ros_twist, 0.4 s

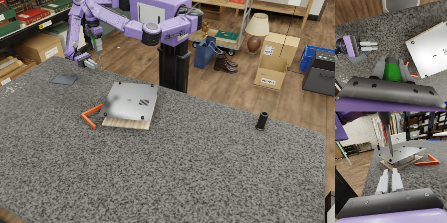R 424 -211 118, 0 100 -10, 100 0 0, 12. L 435 -131 271, -1 0 -100, 18 98 0, 33. Base. Camera 1252 941 919, -62 -45 -65, -60 80 1

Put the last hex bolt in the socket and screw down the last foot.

right_twist: {linear: {x: -0.014, y: -0.051, z: 0.046}, angular: {x: -0.20, y: -0.47, z: 0.57}}
right_gripper: {position: 0.012}
left_twist: {linear: {x: 0.065, y: 0.219, z: 0.000}, angular: {x: 0.00, y: 0.00, z: 0.00}}
left_gripper: {position: 0.023}
cmd_vel: {linear: {x: 0.000, y: 0.000}, angular: {z: 0.000}}
